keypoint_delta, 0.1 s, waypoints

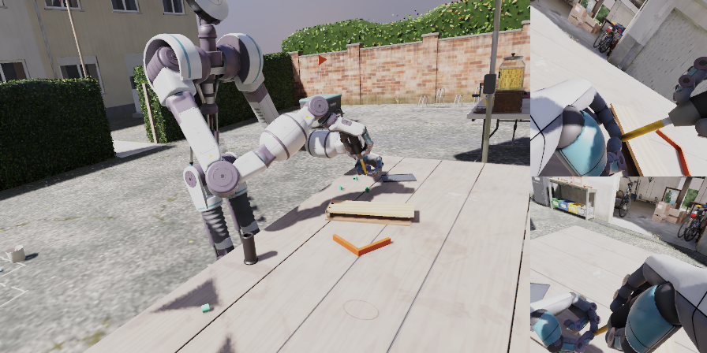R 335 370 1363, 24 93 28, 88 -8 -47, 25, tips 22 35 153, 33 79 153, 8 82 153. L 371 485 1390, -48 38 -79, -86 -2 51, 0, tips 22 -51 133, 28 -67 136, 9 -55 83. Base. Camera 1352, -3 31 95, 99 11 0

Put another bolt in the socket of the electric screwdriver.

R501504501511498493486500507t502527491i498489496m500488496 L499498500501501499501501499t503496498i501503498m500500499 B500500500
